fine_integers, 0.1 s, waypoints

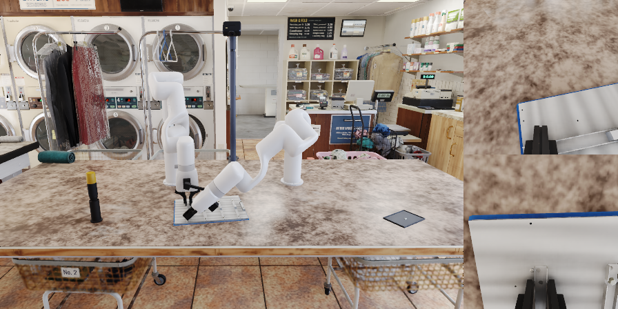R 376 -211 34, 0 0 -100, -13 99 0, 11. L 529 -184 39, -2 -73 -69, -100 5 -2, 0. Camera 1715 -6 627, -96 0 -27, 0 100 0
37580,-21082,3401,-2054,31338,46,1137,52893,-18431,3858,16925,-17894,7457,0

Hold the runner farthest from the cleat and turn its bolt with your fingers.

37684,-21386,3401,-1816,31370,8,14,52555,-17831,985,17010,-18043,6981,0
